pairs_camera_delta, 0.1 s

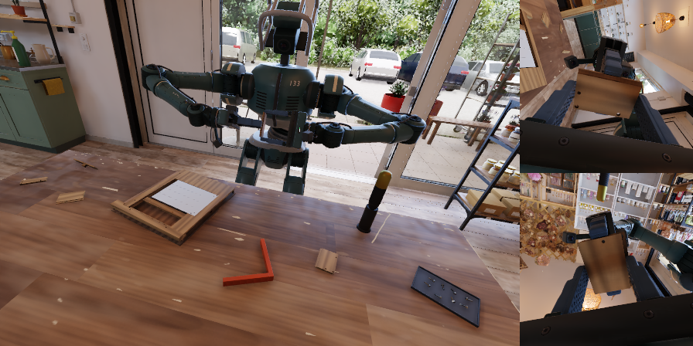R -3 -156 760, 98 17 -11, 12 -8 99, 50. L 21 -151 758, -97 -18 14, 16 -98 -10, 76. Base. Camera 563, 8 -86 -51

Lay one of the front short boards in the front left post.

R: position x=+0 y=+0 z=+0 rotation rx=-0.1 ry=+0.1 rz=+0.1 grip=-6 | L: position x=+0 y=+0 z=+0 rotation rx=+0.1 ry=+0.1 rz=+0.0 grip=+12
